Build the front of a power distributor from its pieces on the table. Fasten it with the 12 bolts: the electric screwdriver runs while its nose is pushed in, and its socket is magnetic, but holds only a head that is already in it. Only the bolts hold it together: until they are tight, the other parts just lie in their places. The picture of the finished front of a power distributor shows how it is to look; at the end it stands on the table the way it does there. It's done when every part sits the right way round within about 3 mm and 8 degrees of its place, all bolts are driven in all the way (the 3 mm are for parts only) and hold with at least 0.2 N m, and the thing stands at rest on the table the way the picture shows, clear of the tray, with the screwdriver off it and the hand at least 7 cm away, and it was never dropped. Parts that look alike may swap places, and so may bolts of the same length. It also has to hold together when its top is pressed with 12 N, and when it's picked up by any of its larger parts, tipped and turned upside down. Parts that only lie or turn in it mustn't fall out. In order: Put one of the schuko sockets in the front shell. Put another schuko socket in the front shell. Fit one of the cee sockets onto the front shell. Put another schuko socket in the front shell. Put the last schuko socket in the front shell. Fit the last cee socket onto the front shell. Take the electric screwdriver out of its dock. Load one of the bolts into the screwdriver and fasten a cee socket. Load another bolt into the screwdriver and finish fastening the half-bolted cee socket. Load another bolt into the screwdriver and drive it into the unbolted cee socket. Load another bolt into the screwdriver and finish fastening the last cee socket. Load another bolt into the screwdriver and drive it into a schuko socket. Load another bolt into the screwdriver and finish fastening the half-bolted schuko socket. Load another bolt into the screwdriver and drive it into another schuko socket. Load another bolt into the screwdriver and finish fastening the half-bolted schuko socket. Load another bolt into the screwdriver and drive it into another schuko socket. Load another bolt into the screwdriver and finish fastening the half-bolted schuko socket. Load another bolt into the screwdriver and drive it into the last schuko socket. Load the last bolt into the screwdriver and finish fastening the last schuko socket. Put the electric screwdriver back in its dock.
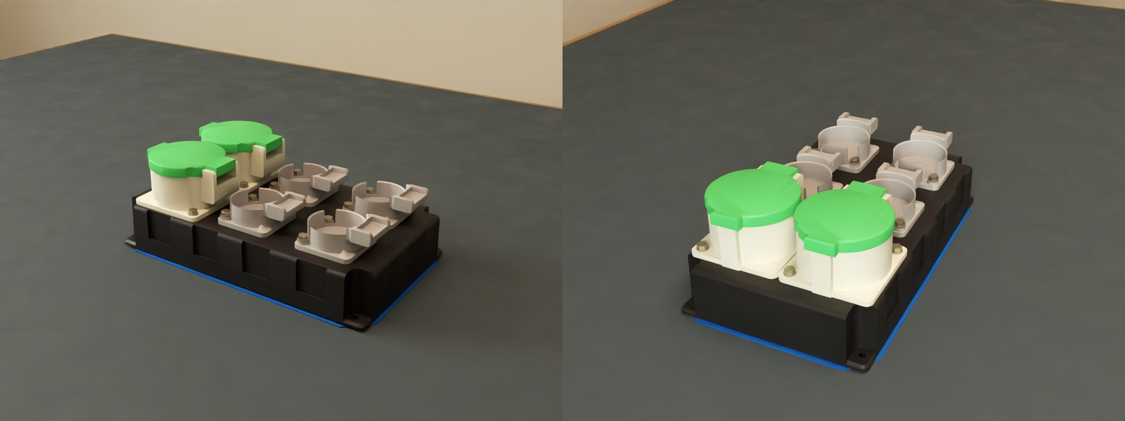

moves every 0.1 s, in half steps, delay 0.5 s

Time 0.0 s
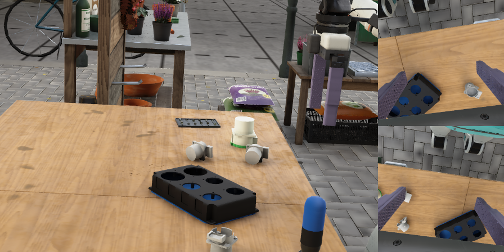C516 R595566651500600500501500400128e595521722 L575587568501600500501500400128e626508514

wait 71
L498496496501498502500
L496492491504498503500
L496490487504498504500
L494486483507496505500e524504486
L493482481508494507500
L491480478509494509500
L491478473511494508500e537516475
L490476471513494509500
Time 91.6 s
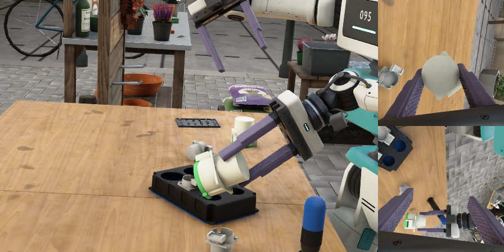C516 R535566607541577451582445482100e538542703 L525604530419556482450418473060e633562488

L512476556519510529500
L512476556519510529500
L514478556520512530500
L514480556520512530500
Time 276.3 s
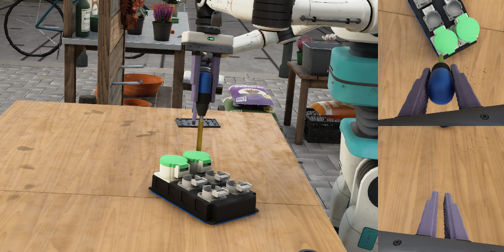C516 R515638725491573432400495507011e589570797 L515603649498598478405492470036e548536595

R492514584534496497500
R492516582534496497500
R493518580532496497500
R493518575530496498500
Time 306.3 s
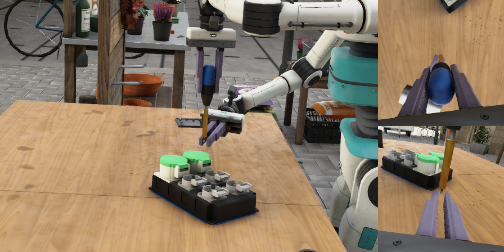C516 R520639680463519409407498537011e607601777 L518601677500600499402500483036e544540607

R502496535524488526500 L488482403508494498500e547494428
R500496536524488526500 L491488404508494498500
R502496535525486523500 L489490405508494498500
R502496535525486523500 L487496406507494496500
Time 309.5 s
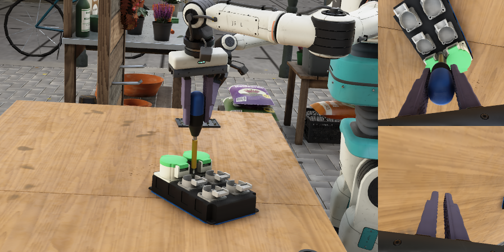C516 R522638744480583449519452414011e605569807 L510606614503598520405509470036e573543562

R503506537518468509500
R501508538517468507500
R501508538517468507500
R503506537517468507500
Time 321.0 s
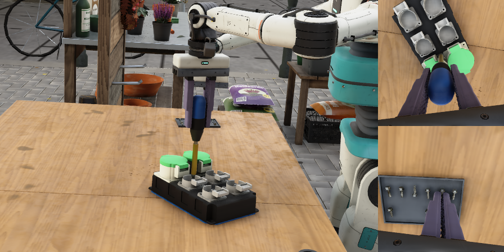C516 R525654789499600497600501505003e596565805 L511611621500600501405500469036e566545568

hold
hold
L504516498
hold
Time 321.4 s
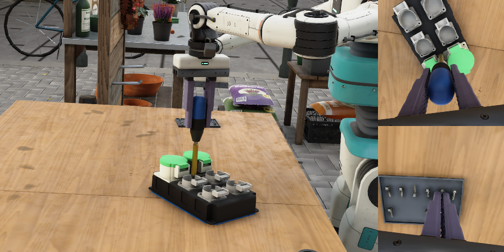C516 R525654789499600497600501505003e596565805 L511611621500600501405500469036e566545568

hold
L502516499
hold
R497496499
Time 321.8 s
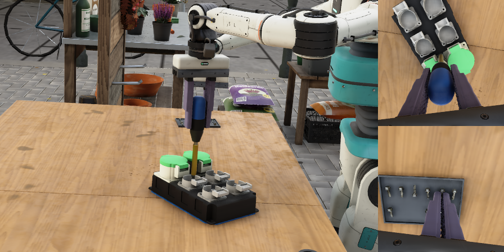C516 R525654789499600497600501505003e596565805 L511611621500600501405500469036e566545569

R497488499 L504516498
R497476495499496503500
R498466487498492505500
R496466473495486509500
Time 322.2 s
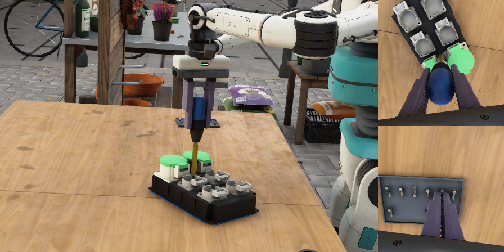C516 R525654789499600497600501505003e596565805 L511612621500600501405500468036e566545568

R495470458494480514500
R497476448495476518500 L504518498
R498480445496474520500
R497484444495472521500
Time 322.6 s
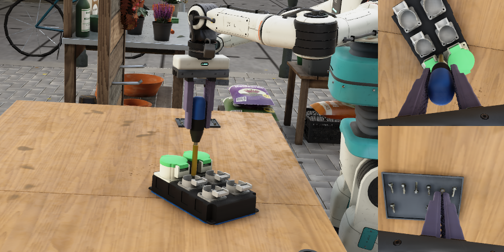C516 R525651788498600497600502507003e596564805 L511612621500600501405500469036e566545568

R498488443495472521500
R498490443497472521500
R498488441500472522500
R498490441501472524500
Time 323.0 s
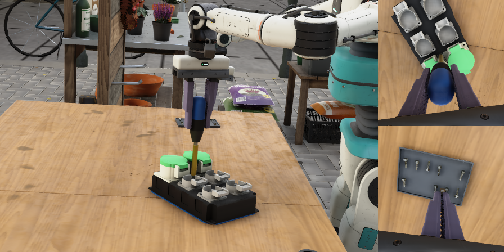C516 R525644779487599493596514522003e601561809 L511612621500600501405500469036e566545568

R498490443501472524500
R498492443501474524500
R498492441503474523500
R498492441503474525500
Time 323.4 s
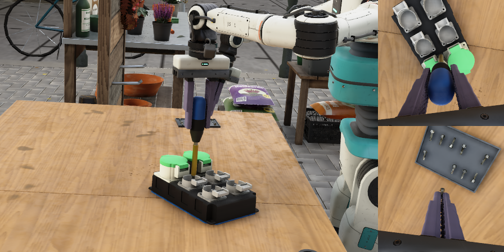C516 R524641766474595486586530541003e606561811 L511612621500600501405500469036e566545568

R498492441503476525500
R498494443505476524500
R498494443506476526500e497514495
R498496443507478528500
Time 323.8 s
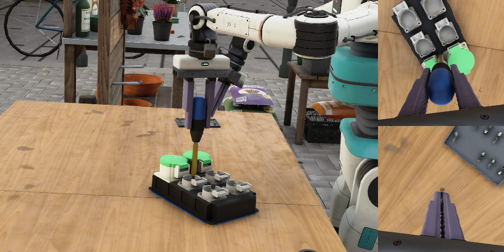C516 R524639754460589481569544558003e609562812 L511612621500600501405500469036e566545568

R498496445509478527500
R498496443511478526500
R498498441511480526500
R498498443510480529500
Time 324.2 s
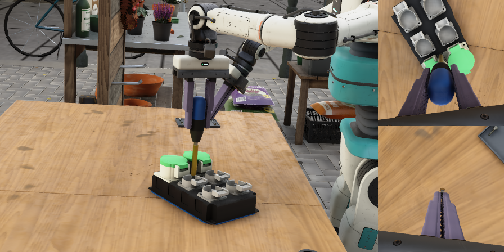C516 R524637741448582475548552571003e609565811 L511612621500600501405500469036e566545568

R499498445512480530500
R500500442512482530500
R500500442512484528500
R499500445514484529500
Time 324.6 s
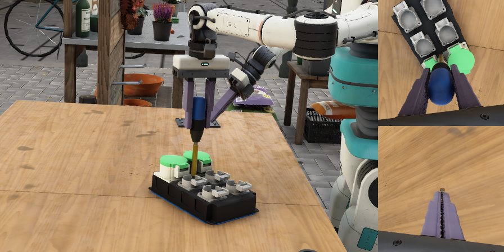C516 R524636729436572471524554581003e609570809 L511612621500600501405500469036e566545568

R499502445515484530500
R499504445514486529500
R501504444516488528500
R501504444517488530500
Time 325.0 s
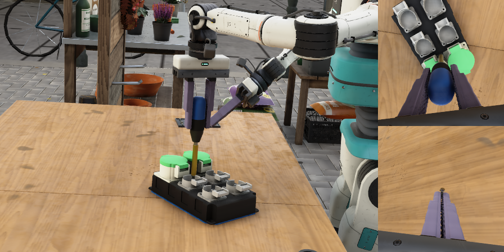C516 R524636716427559467500549587003e608579804 L511612621500600501405500469036e566545568

R501504444517488530500
R501508444517490530500
R501510444517492530500
R498510445517492530500
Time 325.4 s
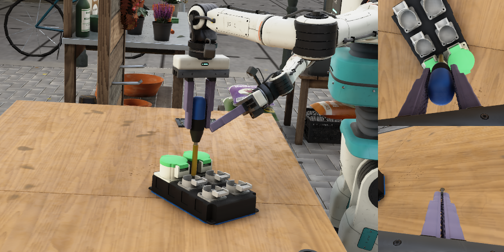C516 R524636704419546464481537591003e609588796 L511612621500600501405500469036e566545568

R492510448516492528500
R484508454512494521500
R475504463509498513500
R472502476505498506500
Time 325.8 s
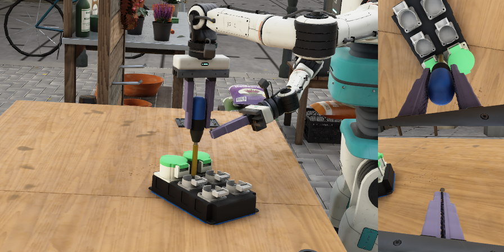C516 R525638692413532463467519593003e609597786 L511612621500600501405500469036e566545568

R475502486
R486502494
hold
hold
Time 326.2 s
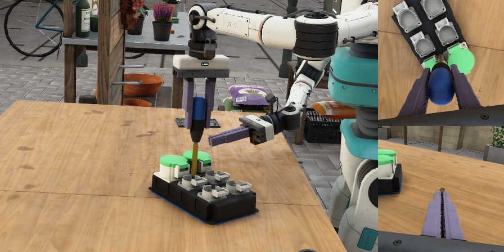C516 R523639681410520461461502592003e608603775 L511612621500600501405500469036e566545568

R498502501
hold
hold
hold
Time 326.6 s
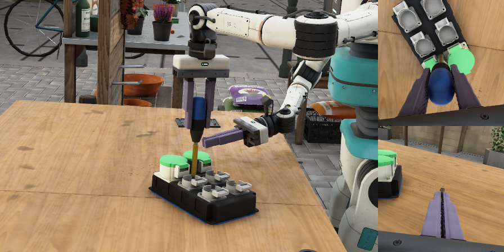C516 R519639678410519461460500592003e605604771 L511612621500600501405500469036e566545568

hold
L502516499
L502514499
L502508499
L503498501
L503486501500500500500
L502474499
L500454500
L499440503
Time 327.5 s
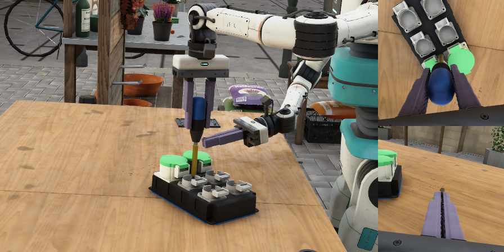C516 R519640678410519461460500592003e605604771 L511612621500600501405500469036e566545569

L500438513
L503442532
L506452553
L508466574
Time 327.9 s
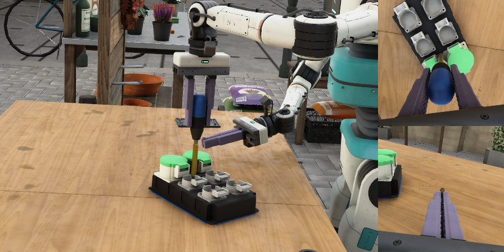C516 R518640678410519461460500592003e605604771 L511609621500600501405500469036e566545568

L508478588
L510488593e459490556
L513492594500500500500
L510496593500500500500
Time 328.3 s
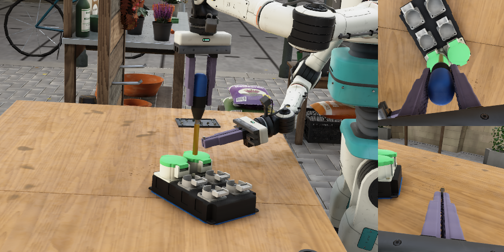C516 R519640678410519461460500592003e605604771 L511596624500600501405500469036e564541570

L510502593
L509508594500500500500
L509514591
L510518589e476500570
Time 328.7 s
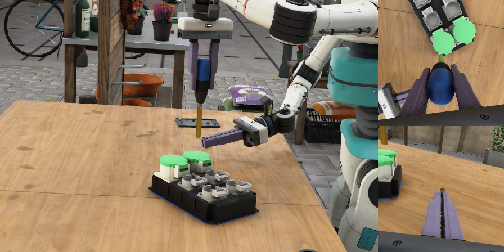C516 R519640678410519461461500592003e605604771 L513591642500600500405501469036e555539581

Re496498500 L510522578500500500500
L507522559
L503522538
L502518517
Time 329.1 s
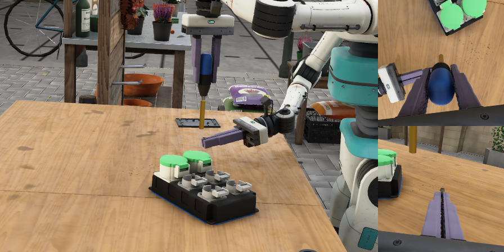C516 R519640678410519461460500592003e605604771 L515592662501600500405501469036e547539596

L500510504
hold
hold
hold
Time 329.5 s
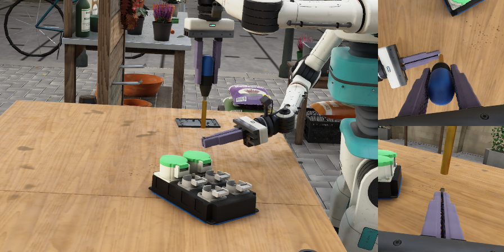C516 R518639679410519461461500592003e605603771 L517596679501600499405501469036e543539610

hold
hold
hold
hold
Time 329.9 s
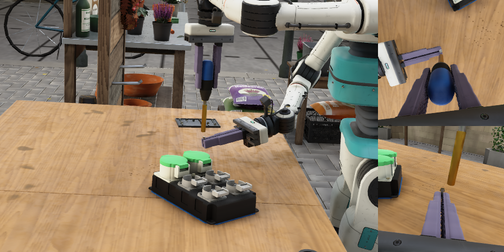C516 R519640678410519461460500592003e605603771 L518600681501600499405501469036e543541611

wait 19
L500498500501502502500
L503502492501512502500
L508508480500524500500
L506512481500530500500
L503510492500532500500
R500498500 L500506500500534500500
L498504501500532500500
L500502500498496501500
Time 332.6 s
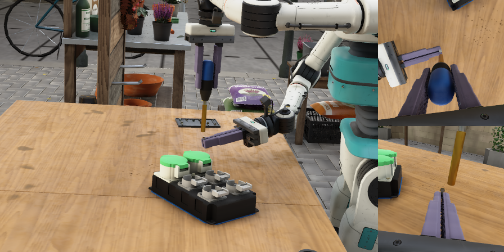C516 R519640678410519461460500592003e605603771 L518600681500600500404500473036e543541610

L500502500498448501500
L500502500500422500500
L501502497500416500500
L501502497500416500500
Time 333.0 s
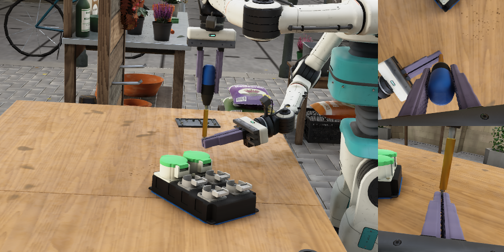C516 R519640678410519461460500592003e605603771 L519602679500600500400500497036e544542608

L502500499500418500500e501502497
L501498502500418500500
L501498502500422500500
L501498502500472500500
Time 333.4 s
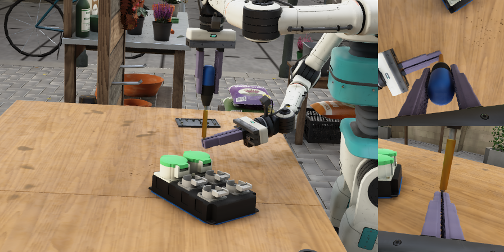C516 R519640678410520461460500592003e605603771 L518603679500600499405500470036e544543608

L498498501500538500500
L499498498500576500500e499492498
L499498498500584500500
R500500500 L500498500500582500500
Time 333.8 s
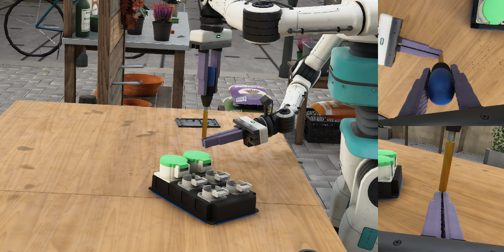C516 R519639678410519461460500592002e605603771 L519603678500600500441500420036e544544608

L501498502500582500500
L501498502500584500500e499492498
Re501496497 L501498502500584500500
L498498501500582500500
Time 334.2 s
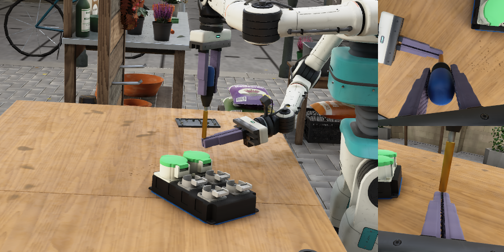C516 R519640678410519461461500592002e605604771 L519603678501600499431500428036e544544608

L499498498502578499500
R502502499500500500500 L499502498502528499500
L500498500501462502500
L503500501501430502500
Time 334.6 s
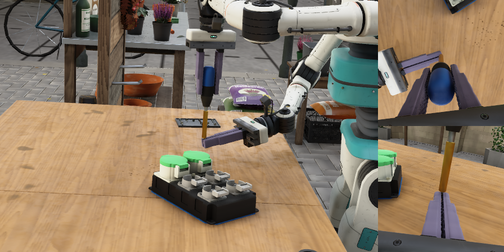C516 R519640678410519461461500592002e605604771 L519603678500600499402500483036e544543608

L501502502500430500500
L500502500500434500500
L500502500500438500500
L500502500501458502500
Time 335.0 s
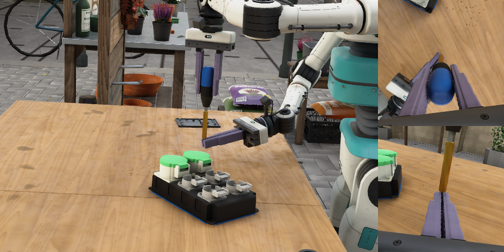C516 R519640678410519461461500592003e605603771 L518603679500600500404500528036e544542608

hold
L500500500500496500500
hold
hold
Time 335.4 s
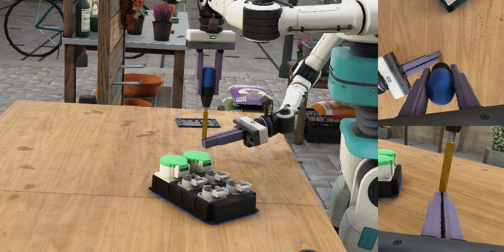C516 R519640678410519461461500592003e605603771 L518604678500600499403500477036e544543608

hold
R500498500 L500502500
hold
hold
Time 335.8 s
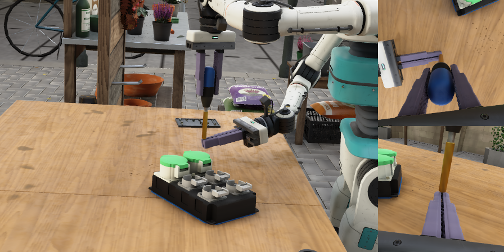C516 R519640678410519461461500592002e605603771 L518604678501600499409500459036e544544608

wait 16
R500500500500500500515
R500500500500500500509
hold
hold
hold
R505500502 L499492498
R510500506 L498486496
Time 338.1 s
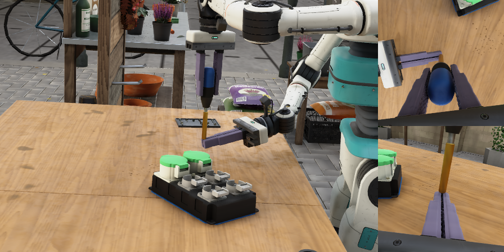C516 R518640678410519461461500592002e605603771 L518604678500600499409500459036e544544608

R514498515497500495500 L493476486498502501500
R516496523492502488500 L487468469496504500500
R511494537489502483500 L477462449492504502500
R506492544486504476500 L469462428489506501500
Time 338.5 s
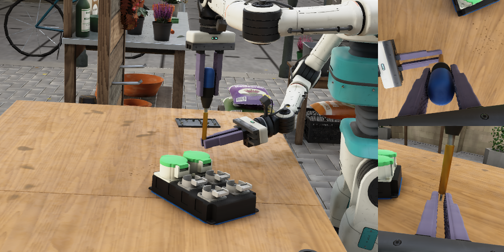C516 R518640678410519461461500592011e605603771 L519604678501600499409500459036e544544608

R502490548482504473500 L461466417487506502500
R502492548481506471500 L458474411487506502500e512468465
R501494551483508470500e495464549 L457482409486506503500e512458465
R501496551483508470500 L459486409485506501500
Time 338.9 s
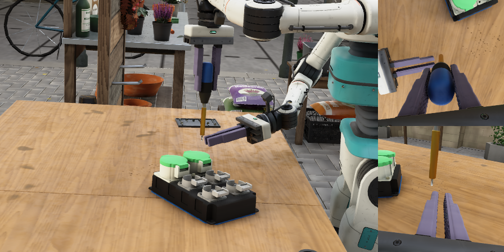C516 R522639682411523461462506592011e607602775 L516599673500600497408499461036e544542607

R498494550483508470500 L465498421487506502500
R502502550483510470500 L473520437491504500500
R501498551486510471500 L482532460494504501500
R502500550486510471500 L493544481e503512492
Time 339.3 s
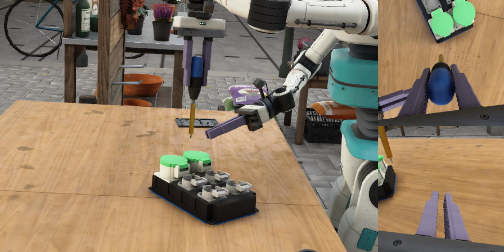C516 R522637693415536461468525591011e607598786 L508593655499599488406495465036e546536599

R501502551485512470500 L498546496
R501504551487514469500 L500540500
R502502550488514470500 L500528500
R503502552488514470500 L502518499
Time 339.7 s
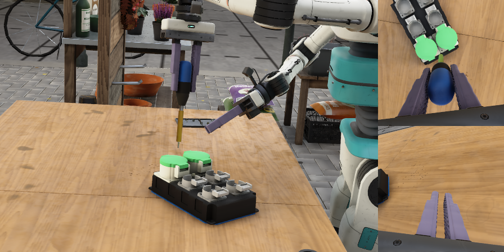C516 R522637704422549461482543589011e607588795 L501595639498598480405492469036e549534593

R504504554489516470500
R503504552490518471500
R502506550490518471500 L500498500
R502506550490518471500
